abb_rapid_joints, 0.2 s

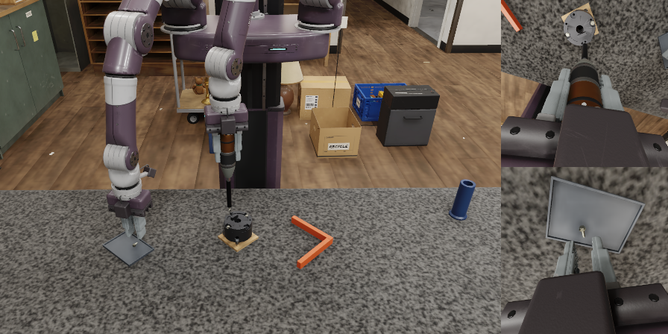R joints 17 75 38 50 0 17 -1, 441 -308 40, -1 0 -100, -27 -96 0, 21. L joints -37 46 25 82 0 26 45, 404 -67 243, -1 0 -100, 14 -99 0, 37. Torso joints 905. Base. Camera 1277 -32 748, -85 2 -53, 2 100 0
T_ROB_R: MoveAbsJ [17.3,75.3,37.7,50.2,-0.3,16.9,-1.1], vmax, fine, tool0;
T_ROB_R: g_MoveTo 21.3;
T_ROB_L: MoveAbsJ [-36.6,46.4,25.4,81.8,0.4,26.5,44.6], vmax, fine, tool0;
T_ROB_L: g_MoveTo 37.1;
Set_torso [905.0];
Set_base [0.0,0.0,0.0];

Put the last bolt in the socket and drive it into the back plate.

T_ROB_R: MoveAbsJ [17.4,77.1,36.0,48.8,0.0,20.0,-1.6], vmax, fine, tool0;
T_ROB_R: g_MoveTo 13.6;
T_ROB_L: MoveAbsJ [-36.8,47.3,25.6,81.3,0.3,25.9,44.8], vmax, fine, tool0;
T_ROB_L: g_MoveTo 27.1;
Set_base [0.0,0.1,0.0];
